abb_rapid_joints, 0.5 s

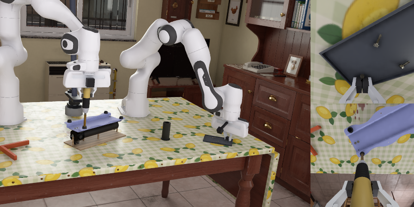R joints 51 1 -19 129 0 50 31, 505 -87 256, -1 -1 -100, 0 100 -1, 31. L joints -9 41 -20 115 23 28 68, 567 664 15, -2 4 -100, -92 -39 0, 2. Camera 2086 -572 699, -85 44 -27, 44 89 9
T_ROB_R: MoveAbsJ [50.9,1.2,-19.3,129.0,0.4,50.3,31.4], vmax, fine, tool0;
T_ROB_R: g_MoveTo 31.2;
T_ROB_L: MoveAbsJ [-9.3,40.8,-19.9,115.1,23.3,27.6,67.6], vmax, fine, tool0;
T_ROB_L: g_MoveTo 1.8;

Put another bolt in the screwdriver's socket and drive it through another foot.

T_ROB_R: MoveAbsJ [50.9,1.5,-19.3,129.6,0.7,49.2,31.1], vmax, fine, tool0;
T_ROB_R: g_MoveTo 0.1;
T_ROB_L: MoveAbsJ [-9.3,40.9,-19.9,115.0,23.3,27.5,67.7], vmax, fine, tool0;
T_ROB_L: g_MoveTo 2.8;
